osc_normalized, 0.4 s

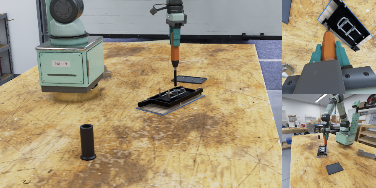R 421 67 226, 0 0 -100, 39 -92 0, 32. Camera 637 -1728 570, -19 94 -30, 98 19 -2

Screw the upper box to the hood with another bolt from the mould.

[0.000, 0.000, -0.009, 0.000, 0.000, 0.000, 1.00]
